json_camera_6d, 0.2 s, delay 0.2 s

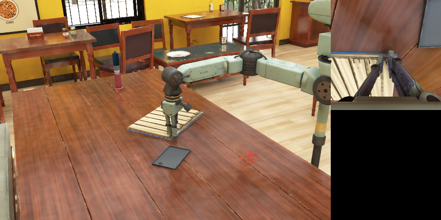R 34 88 1471, 3 89 45, -51 40 -76, 11. Base. Camera 690, -5 -92 -39
{"arm": {"position": [0.034, 0.088, 1.471], "rotation": [0.858, 0.208, -0.470, -0.513, 0.396, -0.761], "gripper": 0.011}, "base": [0.000, 0.000, 0.000]}

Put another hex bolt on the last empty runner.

{"arm": {"position": [0.034, 0.087, 1.469], "rotation": [0.858, 0.208, -0.469, -0.512, 0.397, -0.762], "gripper": 0.011}, "base": [0.000, 0.000, 0.000]}
